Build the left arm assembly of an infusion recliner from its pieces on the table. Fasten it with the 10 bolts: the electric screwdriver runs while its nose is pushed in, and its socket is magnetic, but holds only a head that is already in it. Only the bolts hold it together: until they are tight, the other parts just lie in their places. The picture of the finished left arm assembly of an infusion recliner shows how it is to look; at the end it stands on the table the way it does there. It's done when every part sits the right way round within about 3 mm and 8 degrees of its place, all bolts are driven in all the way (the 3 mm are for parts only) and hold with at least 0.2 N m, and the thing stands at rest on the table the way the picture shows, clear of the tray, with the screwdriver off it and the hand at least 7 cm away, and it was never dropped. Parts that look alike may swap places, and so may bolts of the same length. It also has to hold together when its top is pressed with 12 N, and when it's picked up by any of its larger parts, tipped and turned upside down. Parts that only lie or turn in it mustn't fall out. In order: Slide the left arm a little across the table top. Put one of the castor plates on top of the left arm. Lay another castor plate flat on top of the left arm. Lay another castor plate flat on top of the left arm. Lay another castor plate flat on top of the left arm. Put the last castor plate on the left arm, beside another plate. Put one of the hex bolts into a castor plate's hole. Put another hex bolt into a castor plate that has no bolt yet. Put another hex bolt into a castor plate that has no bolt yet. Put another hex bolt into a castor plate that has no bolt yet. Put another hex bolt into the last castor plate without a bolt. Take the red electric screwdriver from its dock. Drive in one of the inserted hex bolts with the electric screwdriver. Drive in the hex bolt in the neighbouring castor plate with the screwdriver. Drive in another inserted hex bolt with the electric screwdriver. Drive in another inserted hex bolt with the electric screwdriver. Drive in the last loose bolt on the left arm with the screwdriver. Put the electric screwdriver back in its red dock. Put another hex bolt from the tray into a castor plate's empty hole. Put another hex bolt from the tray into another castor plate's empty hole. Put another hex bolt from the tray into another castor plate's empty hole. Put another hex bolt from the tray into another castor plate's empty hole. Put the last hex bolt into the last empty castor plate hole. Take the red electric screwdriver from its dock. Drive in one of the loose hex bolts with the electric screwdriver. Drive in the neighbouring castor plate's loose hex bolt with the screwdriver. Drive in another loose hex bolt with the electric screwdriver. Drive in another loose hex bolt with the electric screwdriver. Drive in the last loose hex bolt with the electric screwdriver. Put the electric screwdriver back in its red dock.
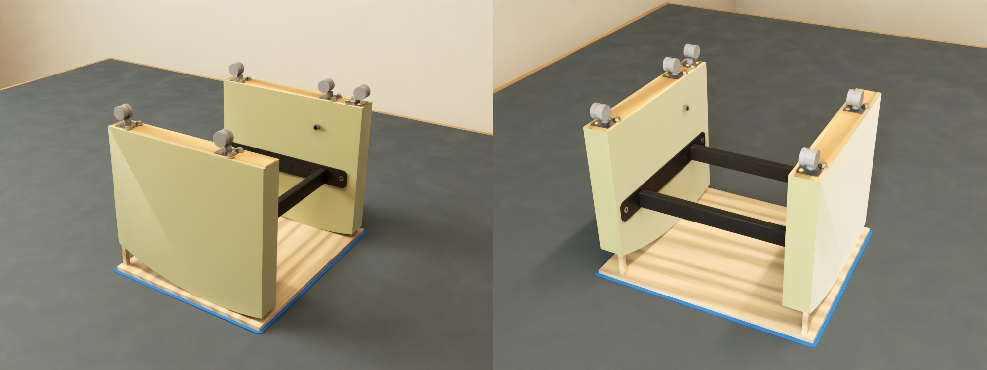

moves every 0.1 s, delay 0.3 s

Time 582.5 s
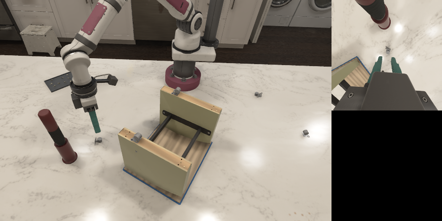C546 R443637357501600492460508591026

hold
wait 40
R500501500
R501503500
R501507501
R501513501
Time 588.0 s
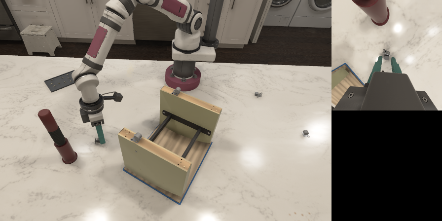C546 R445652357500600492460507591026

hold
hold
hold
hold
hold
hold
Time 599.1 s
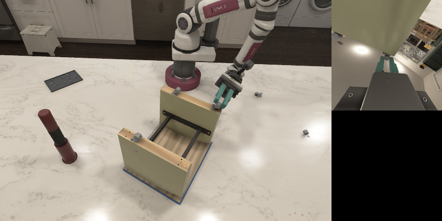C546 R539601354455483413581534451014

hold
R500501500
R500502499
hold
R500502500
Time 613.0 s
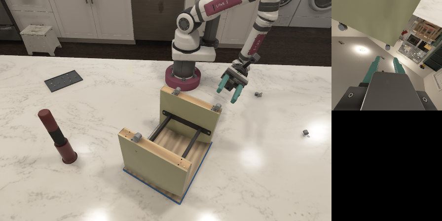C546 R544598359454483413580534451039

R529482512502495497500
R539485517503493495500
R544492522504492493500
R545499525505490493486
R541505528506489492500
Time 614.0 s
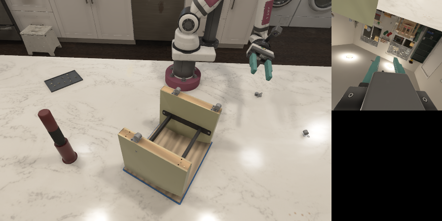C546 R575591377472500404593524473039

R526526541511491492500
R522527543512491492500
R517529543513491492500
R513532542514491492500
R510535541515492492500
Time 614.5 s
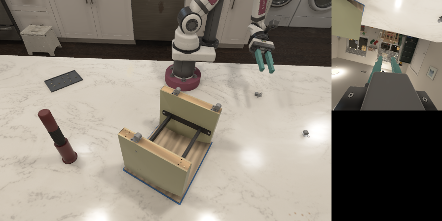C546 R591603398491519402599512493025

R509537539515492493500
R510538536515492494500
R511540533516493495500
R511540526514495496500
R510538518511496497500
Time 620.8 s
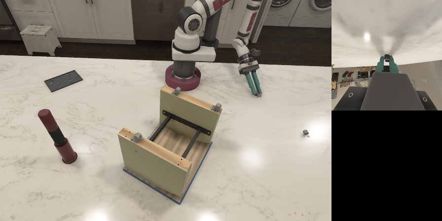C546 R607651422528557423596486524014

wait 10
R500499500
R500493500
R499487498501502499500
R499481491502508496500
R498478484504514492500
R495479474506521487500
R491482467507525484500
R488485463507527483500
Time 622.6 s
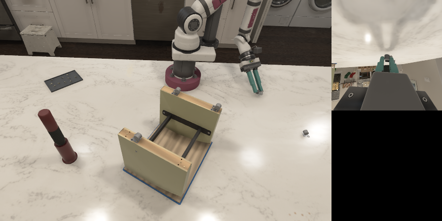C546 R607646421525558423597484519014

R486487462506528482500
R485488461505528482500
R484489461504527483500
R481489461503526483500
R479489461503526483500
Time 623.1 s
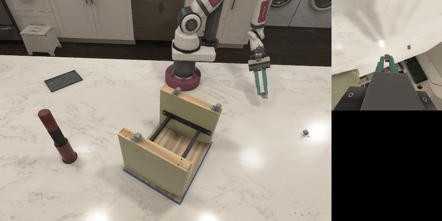C546 R601637403508564423586457473014

R478488462502525483500
R476487462501525483500
R473487463500525483500
R471487465499525483500
R471487466499525484500
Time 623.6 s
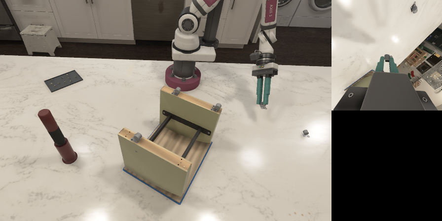C546 R591631383493569428546439436014

R470488466499525484500
R469487466498525483500
R468486466497525483500
R468486466496525484500
R468486467495525484500
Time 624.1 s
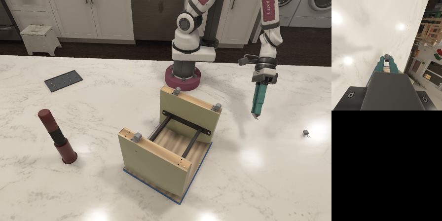C546 R576624364484573434493433426014

R468485468495525484500
R467485469494525484500
R467485469493525484500
R468485469493525484500
R468485470493525484500
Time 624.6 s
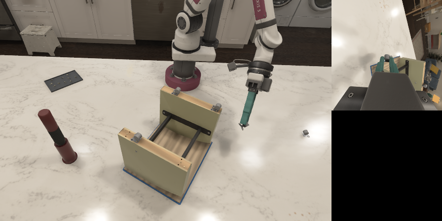C546 R558617347478576438442439446014

R468484471492525484500
R467484471491524485500
R467484470490524485500
R466485470489524485500
R465486470489524485500
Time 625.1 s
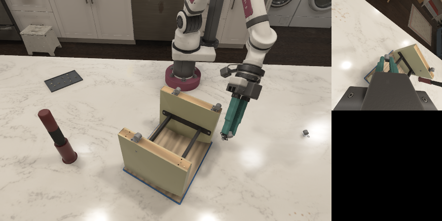C546 R540609331473576440410458487014

R464488471489524486500
R465491473489522487500
R471498479491517490500
R479505486493512494500
R489510493496506497500
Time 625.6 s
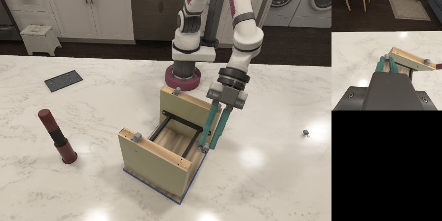C546 R522601316468573440407487534014

R497510498
R500507500
R500502500
hold
hold
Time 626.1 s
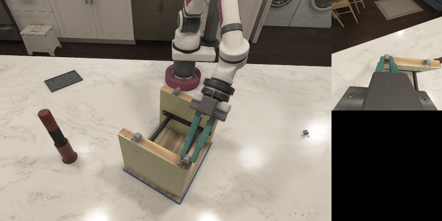C546 R512603309464570439414501551014

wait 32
R500501500
R499502500
R499502500501500500500
R499502499
R500502499
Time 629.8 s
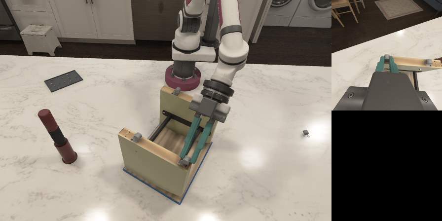C546 R512604309464570439414501551014

R500502500
hold
R500502500
hold
R500501500
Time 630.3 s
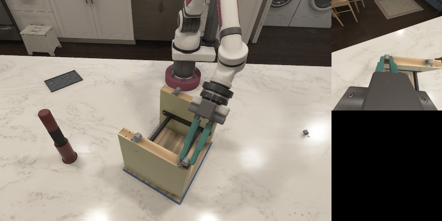C546 R512605309464571439414501551014

R500502500
R500503500
hold
R500504500
R500504501
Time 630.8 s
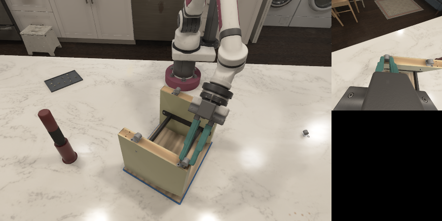C546 R512606309464571439414501551014

hold
hold
hold
hold
hold
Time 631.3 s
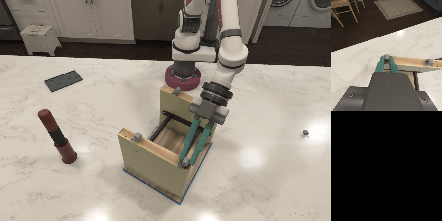C546 R512606309464570439414500551014

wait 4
R499503502
hold
R498502500
R498502499501500500500
hold
R499502498
R500502498
hold
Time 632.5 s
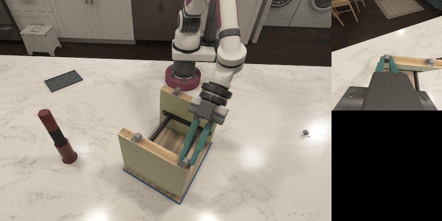C546 R512606309465571439414501551014

R501502499
R500502500
R500502501
hold
R499501500
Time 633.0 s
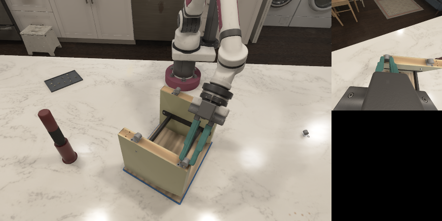C546 R512606309464571439414500551014

hold
hold
hold
hold
hold
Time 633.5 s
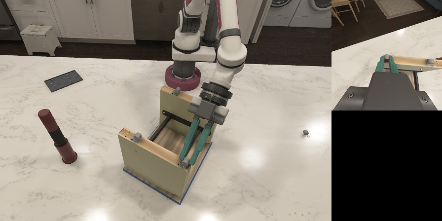C546 R512606309465571439414501551014

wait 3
R500501500
hold
R500500500500500500515
R500500500500500500508
hold
hold
R500498501
R500495502
R501490503500500500517
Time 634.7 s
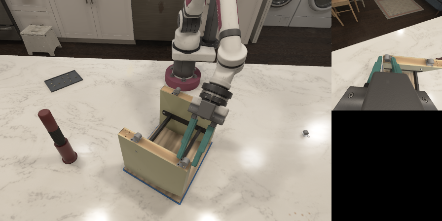C546 R512606309464571439414500551022

R503485505
R504484505
R504487504
R502492503
hold
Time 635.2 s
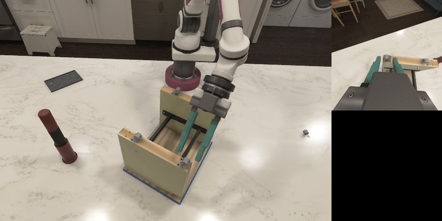C546 R513601311464571439414501551039

hold
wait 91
R502497501
R504492504500500499500
R513491509500502496500
R524494515500505493500
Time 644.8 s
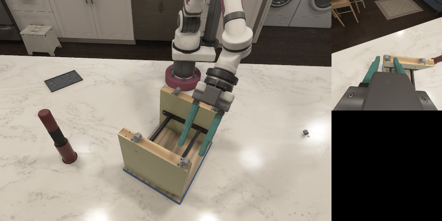C546 R513598312464571439414500551039

R536501520500507490500
R545509523501509487500
R549513525501510485500
R551515526502510484484
R550516525503511484500
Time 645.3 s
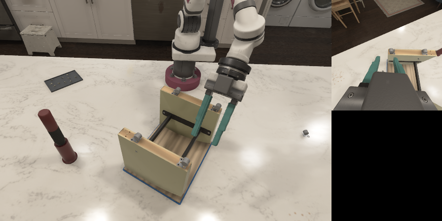C546 R524595318467574441418509556039

R548518522504511484500
R548517521505510484500
R550515521505510485500
R550516522506511485500
R550519523507511485500
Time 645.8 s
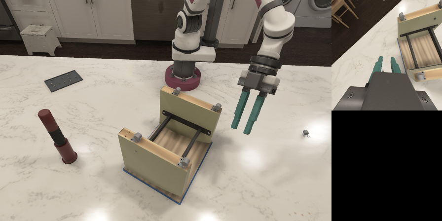C546 R550603330478582448435527571023

R549519523507510486500
R550519523507510487500
R551519523509510487500
R552519523510510487500
R552518523510510488500
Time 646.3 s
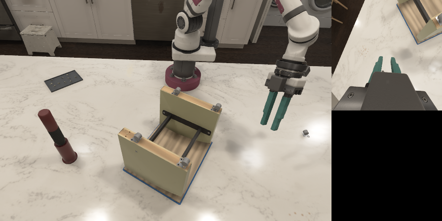C546 R576612341490591460459533585023

R550518523510510489500
R550519525511510490500
R551520527512510490500
R551520526512510491500
R550521524512509492500
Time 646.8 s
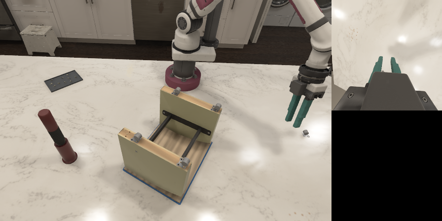C546 R603621353503597475483525595023

R544523519511508493500
R536525515509506494500
R523523509505504496500
R511517504502501497500
R504510500501500498500
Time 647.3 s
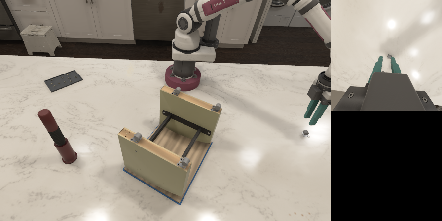C546 R629632366513599494502505600023

hold
hold
R500500500
hold
hold
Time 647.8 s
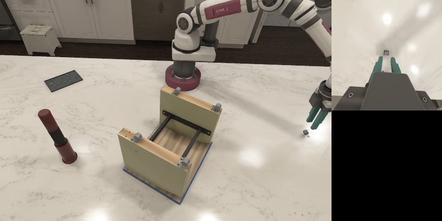C546 R636640368517599499506500600023

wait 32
R500501500
R500503500
R500507500
R500512499
R500516499500501500500
R501518499
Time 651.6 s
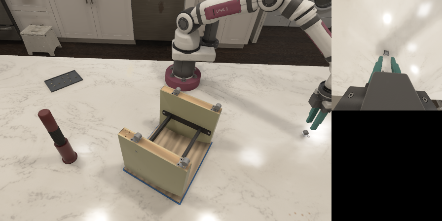C546 R636641368517599499506500600023

R502517500
R502514499
R501510499
R501507500
R501504500
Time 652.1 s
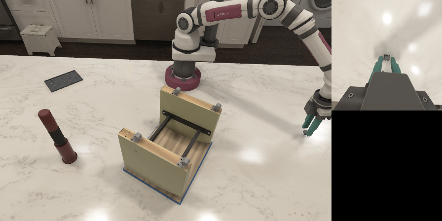C546 R636649367517599499506500600023

hold
hold
R500500500500500500477
hold
hold
hold
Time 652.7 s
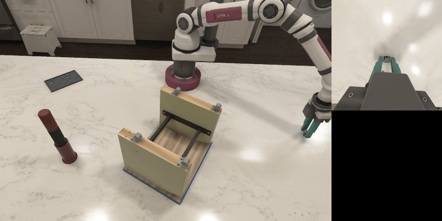C546 R636652367517599499506500600023

hold
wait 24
R500495500
R498489499
R492482496
R483475492500502500500
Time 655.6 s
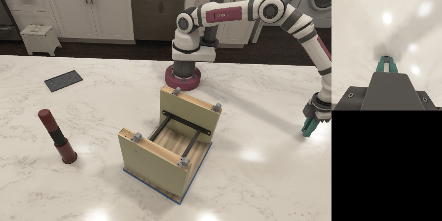C546 R636652367517599499506500600012

R471473487500503500500
R461474482500503501500
R456476479501504501500
R454478479501504501500
R455479480500504502500
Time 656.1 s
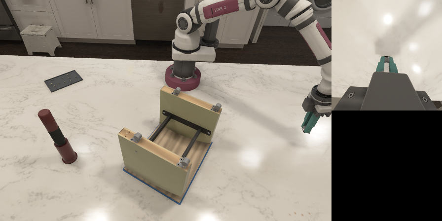C546 R627640363518598498509501600012

R456478481500504502500
R456478480500504501500
R454478480500504501500
R452478481500504502500
R451479483500504502500
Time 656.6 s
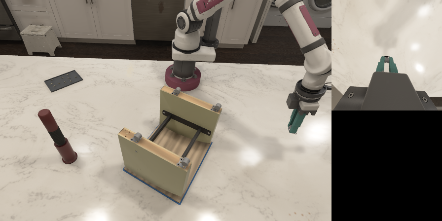C546 R603628353518598497517500599012

R451481486500504501500
R452483488500504501500
R451483488501504501500
R450482487501504501500
R451481487500504501500
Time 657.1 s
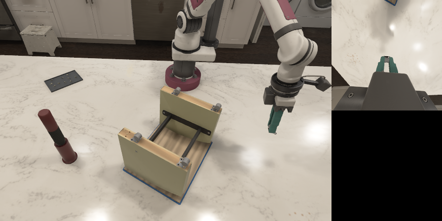C546 R578617344518598495524501597012

R452481488500504501500
R450482488500504502500
R449482489500504501500
R448484490500504501500
R447486491500505501500
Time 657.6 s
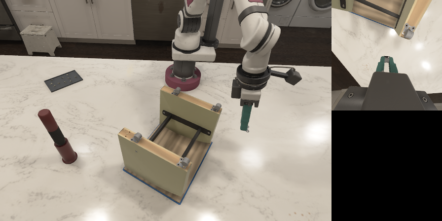C546 R552607338517598494531500595012

R447487491500505501500
R448487491500504501500
R449487493500504501500
R449486495500504502500
R449487496500505501500
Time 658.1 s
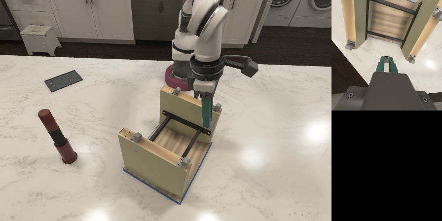C546 R524599334517598493538500592012

R448489496500505501500
R446494497500504501500
R446499498500504501500
R448507499500505501500
R452514499500504501500
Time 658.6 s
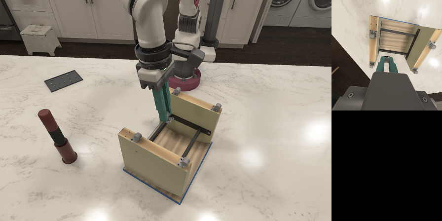C546 R497592332516598492546500589012

R465519499500503501500
R480521500
R491519500
R498515499
R500508499
